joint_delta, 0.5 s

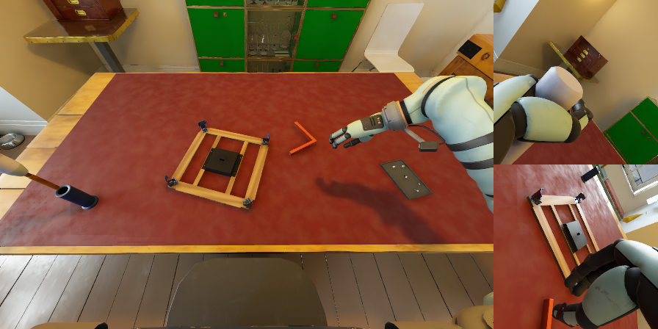R joints 35 66 -7 109 130 -95 -30, 470 -269 172, 22 5 -97, 0 100 6, 20, tips 13 23 105, 17 56 105, 3 56 105. L joints -34 53 46 131 45 -25 131, 405 495 285, 87 -48 -4, -48 -87 9, 0, tips 29 -55 86, 16 -32 57, 4 -32 55. Torso joints 190. Base. Head 0 46. Camera 170 1 535, 54 0 -84, 0 -100 0

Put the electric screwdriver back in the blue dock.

R500500500500500500500499t500501499i500500500m500500500 L511477459484474529469500t499497497i501494489m501491494 B500500500 E499500
